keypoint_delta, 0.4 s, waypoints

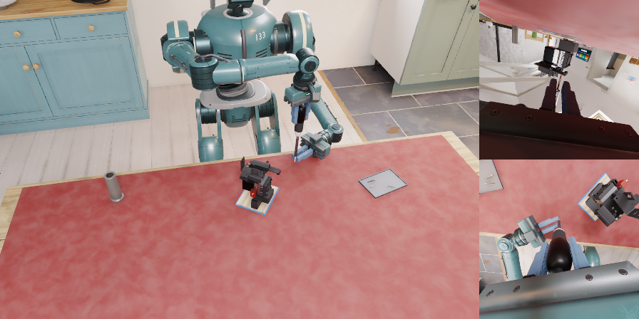R 190 765 1035, 0 100 0, -87 0 -49, 34. L 197 945 1040, -77 1 -64, 64 0 -77, 11. Base. Camera 1029, -1 68 74, 100 1 0

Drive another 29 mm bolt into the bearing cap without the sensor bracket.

R494475499471501481531501514 L540491521501516500501516500
